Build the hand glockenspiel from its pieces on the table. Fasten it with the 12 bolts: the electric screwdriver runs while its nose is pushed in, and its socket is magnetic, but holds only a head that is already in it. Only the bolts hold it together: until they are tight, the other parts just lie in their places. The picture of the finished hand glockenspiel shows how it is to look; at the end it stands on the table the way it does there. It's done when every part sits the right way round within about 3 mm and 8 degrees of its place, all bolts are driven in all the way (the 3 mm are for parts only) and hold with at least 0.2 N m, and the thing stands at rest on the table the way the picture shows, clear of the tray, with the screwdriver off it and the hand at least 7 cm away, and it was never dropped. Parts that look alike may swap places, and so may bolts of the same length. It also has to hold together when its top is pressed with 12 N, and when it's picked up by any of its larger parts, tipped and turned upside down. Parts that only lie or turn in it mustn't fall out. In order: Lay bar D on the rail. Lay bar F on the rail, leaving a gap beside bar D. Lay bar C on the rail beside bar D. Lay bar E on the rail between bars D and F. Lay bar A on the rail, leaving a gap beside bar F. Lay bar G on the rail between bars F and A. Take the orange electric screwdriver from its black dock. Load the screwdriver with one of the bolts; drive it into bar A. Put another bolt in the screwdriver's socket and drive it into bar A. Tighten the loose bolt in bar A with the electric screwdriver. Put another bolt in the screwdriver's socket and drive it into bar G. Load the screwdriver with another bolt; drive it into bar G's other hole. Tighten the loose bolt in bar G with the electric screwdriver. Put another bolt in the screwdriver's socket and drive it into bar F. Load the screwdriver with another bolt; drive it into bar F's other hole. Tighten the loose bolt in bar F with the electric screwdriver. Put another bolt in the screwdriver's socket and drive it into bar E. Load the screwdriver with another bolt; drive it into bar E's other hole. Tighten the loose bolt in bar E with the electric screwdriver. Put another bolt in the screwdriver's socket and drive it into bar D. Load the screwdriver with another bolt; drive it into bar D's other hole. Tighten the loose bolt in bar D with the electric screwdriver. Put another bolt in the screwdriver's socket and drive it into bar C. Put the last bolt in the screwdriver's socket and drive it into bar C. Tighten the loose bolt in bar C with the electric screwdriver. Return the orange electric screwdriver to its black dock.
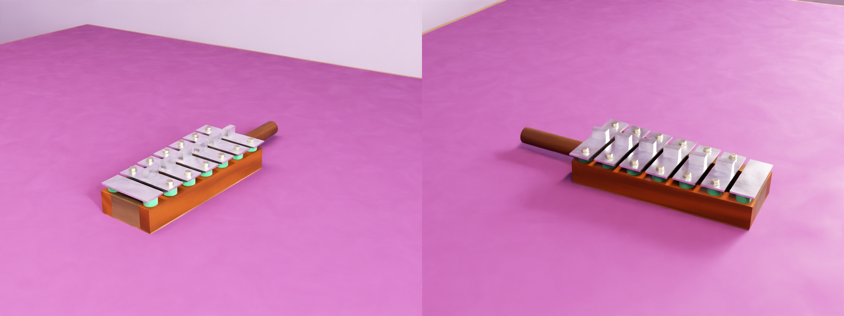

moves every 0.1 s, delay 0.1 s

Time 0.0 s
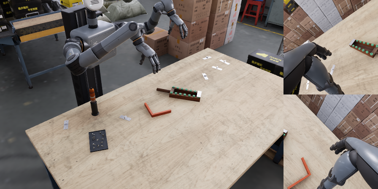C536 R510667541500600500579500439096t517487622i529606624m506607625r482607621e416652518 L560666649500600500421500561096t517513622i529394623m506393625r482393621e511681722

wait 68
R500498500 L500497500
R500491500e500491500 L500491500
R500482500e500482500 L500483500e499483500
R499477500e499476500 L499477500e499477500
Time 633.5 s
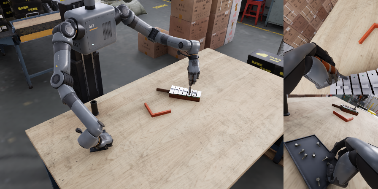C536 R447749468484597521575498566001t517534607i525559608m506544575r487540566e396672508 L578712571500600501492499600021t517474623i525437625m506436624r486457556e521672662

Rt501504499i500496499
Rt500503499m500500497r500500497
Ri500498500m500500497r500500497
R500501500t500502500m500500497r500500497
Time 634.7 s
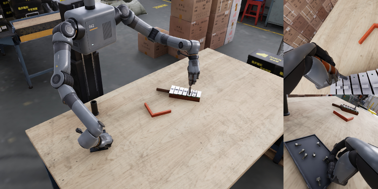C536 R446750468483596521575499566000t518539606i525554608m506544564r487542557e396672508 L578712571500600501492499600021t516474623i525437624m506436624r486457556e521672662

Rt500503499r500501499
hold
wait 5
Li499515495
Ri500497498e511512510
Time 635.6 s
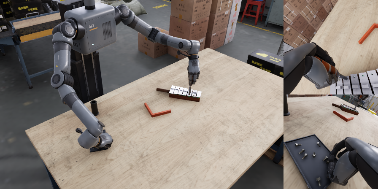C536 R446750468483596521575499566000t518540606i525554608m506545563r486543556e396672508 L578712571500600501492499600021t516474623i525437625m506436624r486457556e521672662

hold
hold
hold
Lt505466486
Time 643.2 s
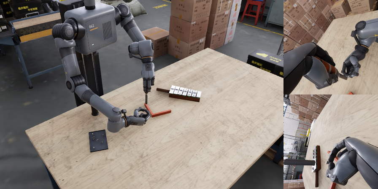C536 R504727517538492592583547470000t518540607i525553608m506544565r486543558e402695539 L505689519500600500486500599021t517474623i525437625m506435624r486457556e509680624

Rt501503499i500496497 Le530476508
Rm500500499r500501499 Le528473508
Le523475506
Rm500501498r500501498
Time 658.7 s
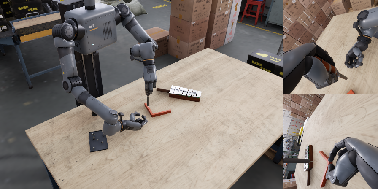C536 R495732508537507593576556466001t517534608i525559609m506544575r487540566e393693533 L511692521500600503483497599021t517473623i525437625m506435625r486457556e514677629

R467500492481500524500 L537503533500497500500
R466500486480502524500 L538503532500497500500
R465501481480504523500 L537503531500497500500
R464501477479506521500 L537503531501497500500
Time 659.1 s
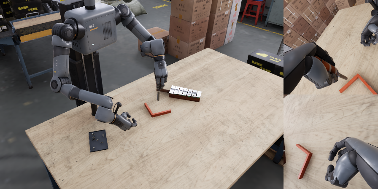C536 R480733503529546584551567446003t517533608i525560609m506544575r487540566e378690530 L527694536500600502479498598021t517473623i525437625m506435625r486457556e517678644

R463501475477507520500 L537503532501497500500
R462501474476508519500 L538502533500497500500
R463501473476509517500 L538502533500497500500
R465502472475509516500 L537503532501497500500
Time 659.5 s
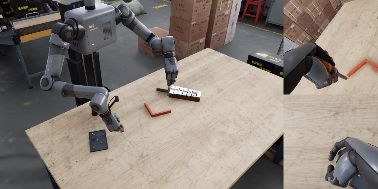C536 R464735491519579558525554419003t517533608i525560609m506544575r487540566e367686528 L544695550499600503474497597021t517473623i525437625m506435625r486457556e518676656

R466503472474510515500 L537503532501497500500
R468504474474511512500 L536502531500497499500
R471504478475510510500 L534503531500497499500
R475506482477509508500 L531504528500497500500
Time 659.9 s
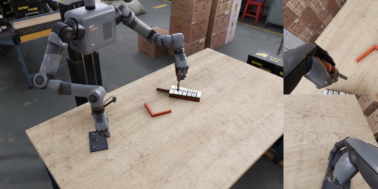C536 R449736478508597522503521402003t517533608i525560609m506544575r487540566e360684530 L560697564500600503470497595021t517473623i525437625m506435625r486457556e519674665

R480511486482507506500 L525507522500497500500
R487516491488505504500 L517510515
R493518495494503503500 L509512508
R497515498 L503511502
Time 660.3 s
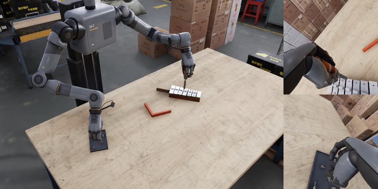C536 R442741472501600498493498400003t517533608i525560609m506544575r487540566e359685533 L570701573499600503467497594021t517473623i525437625m506435625r486457556e518674669

R500508500499500500500 L500506500i499515495
Li499515495
Li499515495
Li499515495
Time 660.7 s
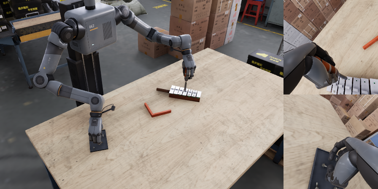C536 R442744472501600496492496400003t517533608i525560609m506544575r487540566e360686533 L570704573499600503467497594021t517473623i525437625m506435625r486457556e517674669

Li499515495
Li499515495
Li499515495
Li499515495
Li499515495
Li499515495
Li499515495
Li499515495
Li499515495
Li499515495
Li499515495
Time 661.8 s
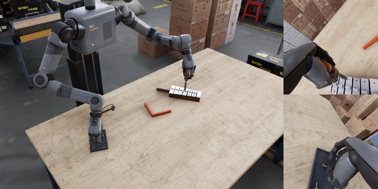C536 R441744472501600496492496400003t517533608i525560609m506544575r487540566e360686533 L570704573499600503467497594021t517473623i525437625m506435625r486457556e517674669

Li499515495
Li499515495
Li499515495
Li499515495
Li499515495
Li499515495
Li499515495
Li499515495
Li499515495
Li499515495
Li499515495
Li499515495
Li499515495
Li499515495
Li499515495
Li499515495
Li499515495
Li499515495
Li499515495
Li499515495
Li499515495
Li499515495
L500501500i499515495
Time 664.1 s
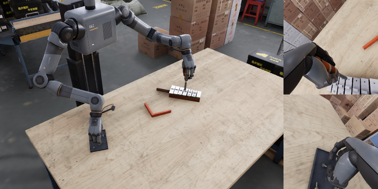C536 R441744472501600496492496400003t517533608i525560609m506544575r487540566e360686533 L570704573499600503467497594021t517473623i525437625m506435625r486457556e517674669

L499504499499500500500i499515495
L499505499i499515495
L500505500i499515495
L500505500i499515495
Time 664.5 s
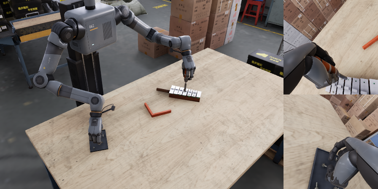C536 R441744472501600496492496400003t517533608i525560609m506544575r487540566e360686533 L570706573499600502467498594021t517473623i525437625m506435625r486457556e517675669

L499506500i499515495
L500505500i499515495
L500504500i499515495
L500502500i499515495
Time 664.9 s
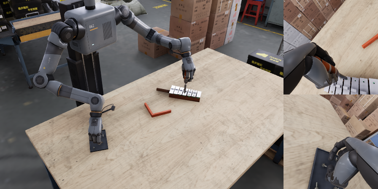C536 R441744472501600496492496400003t517533608i525560609m506544575r487540566e360686533 L570709573499600502467498594021t517473623i525437625m506435625r486457556e516676669

Li499515495
L499500500i499515495
L499500500i499515495
Li499515495
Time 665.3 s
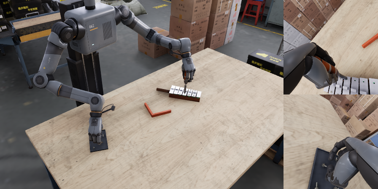C536 R441744472501600496492496400003t517533608i525560609m506544575r487540566e360686533 L570709573500600502467498594021t517473623i525437625m506435625r486457556e516676669

Li499515495
Li499515495
L500500500i499515495
L501500501i499515495
Li499515495
L500500501i499515495
L499500501i499515495
L498499500i499515495
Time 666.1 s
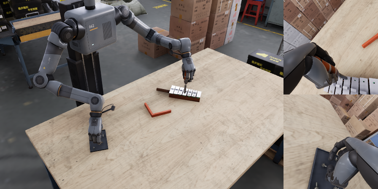C536 R441744472501600496492496400003t517533608i525560609m506544575r487540566e360686533 L570709573499600502467498594021t517473623i525437625m506435625r486457556e516676669

Li499515495
L500499499i499515495
L501500498i499515495
L501500499i499515495
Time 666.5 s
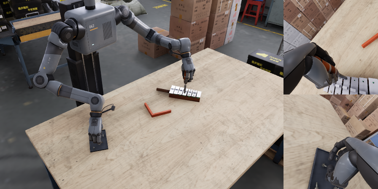C536 R441744472501600496492496400003t517533608i525560609m506544575r487540566e360686533 L570709573499600502467498594021t517473623i525437625m506435625r486457556e516676668

L501499500i499515495
L500498502i499515495
L499499502i499515495m500516492
Li499515495
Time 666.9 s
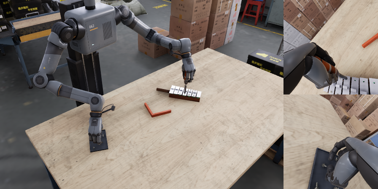C536 R441744472501600496492496400003t517533608i525560609m506544575r487540566e360686533 L570709573499600502467498594021t517473623i525437625m506435625r486457556e516676669

Li499515495
Li499515495
Li499515495
L500500500i499515495
Li499515495
L500500500i499515495
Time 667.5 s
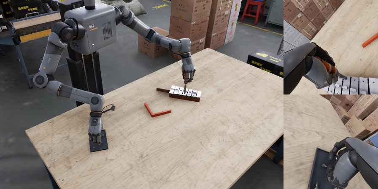C536 R441744472501600496492496400003t517533608i525560609m506544575r487540566e360686533 L570710573499600502467498594021t517473623i525437625m506435624r486457556e516676669

L500500500i499515495
L499500500i499515495
L499500500i499515495
L499500500i499515495
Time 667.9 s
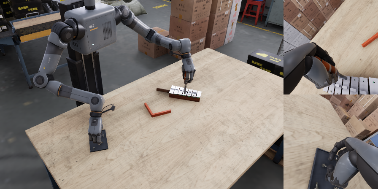C536 R441744472501600496492496400003t517533608i525560609m506544575r487540566e360686533 L570710573499600502467498594021t517473623i525437625m506435624r486457556e516676669

Li499515495
L500500499i499515495
Li499515495
L501500501i499515495m500516493
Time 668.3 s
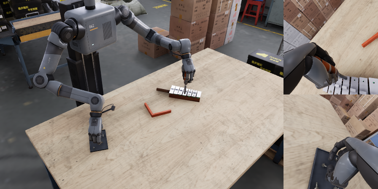C536 R441744472501600496492496400003t517533608i525560609m506544575r487540566e360686533 L570710573499600502467498594021t517473623i525437625m506435624r486457556e516676668

Li499515495
L500500502i499515495
L498500502i499515495
L498499500i499515495
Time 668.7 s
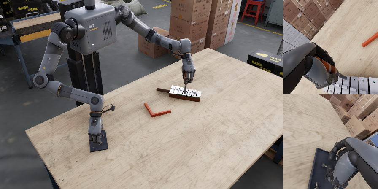C536 R441744472501600496492496400003t517533608i525560609m506544575r487540566e360686533 L570711573499600502467498594021t517473623i525437625m506435624r486457556e515676669

Li499515495
L500499498i499515495
Li499515495
Li499515495
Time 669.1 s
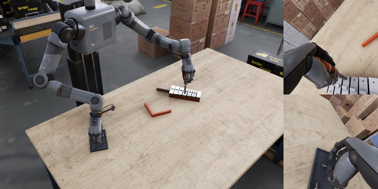C536 R441744472501600496492496400003t517533608i525560609m506544575r487540566e360686533 L570711573499600502467498594021t517473623i525437625m506435624r486457556e516676669

L500500501i499515495
Li499515495
Li499515495
Li499515495
Li499515495
Li499515495
Li499515495
Li499515495e505493504
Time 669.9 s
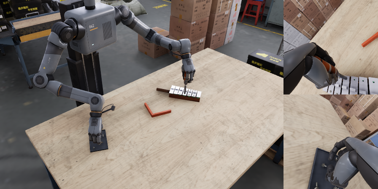C536 R441744472501600496492496400003t517533608i525560609m506544575r487540566e360686533 L570711573499600502467498594021t517473623i525437625m506435624r486457556e516676669

Li499515495
Li499515495
Li499515495
Li499515495
Li499515495
Li499515495
Li499515495
Li499515495
Li499515495
Li499515495
Li499515495
Li499515495
Li499515495
Li499515495
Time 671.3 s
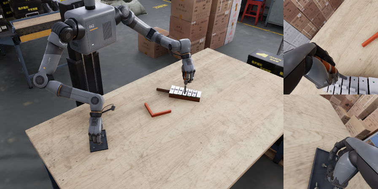C536 R441744472501600496492496400003t517533608i525560609m506544575r487540566e360686533 L570711573499600502467498594021t517473623i525437625m506435624r486457556e517674670

Li499515495
Li499515495
Li499515495
Li499515495
Li499515495
Li499515495
Li499515495
Li499515495
Li499515495
L500501500i499515495
L500502500i499515495
L500503500i499515495
L500505500i499515495
L500506500i499515495
L500506500i499515495
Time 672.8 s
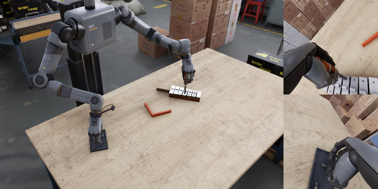C536 R441744472501600496492496400003t517533608i525560609m506544575r487540566e360686533 L570711573500600502467498594021t517473623i525437625m506435624r486457556e517675670

Li499515495
Li499515495
Li499515495
L501505501i499515495
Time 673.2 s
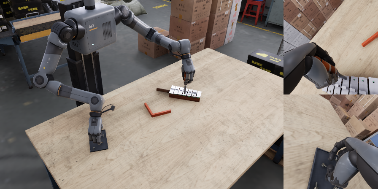C536 R441744472501600496492496400003t517533608i525560609m506544575r487540566e360686533 L570711573500600502467498594021t517473623i525437625m506435624r486457556e516675670

L500505501i499515495
Li499515495
L499505500i499515495
Li499515495
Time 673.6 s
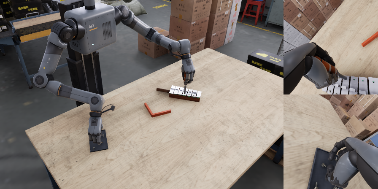C536 R441744472501600496492496400003t517533608i525560609m506544575r487540566e360686533 L570712573500600502467498594021t517473623i525437625m506435624r486457556e516675670

L500505500i499515495
Li499515495
Li499515495
Li499515495
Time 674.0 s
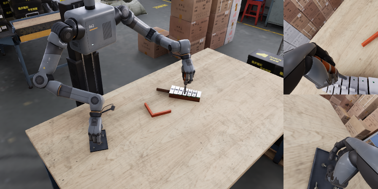C536 R441744472501600496492496400003t517533608i525560609m506544575r487540566e360686533 L570712573500600502467498594021t517473623i525437625m506435624r486457556e516675670

Li499515495
Li499515495
L500503501t504467487i499515495
L500501501i499515495
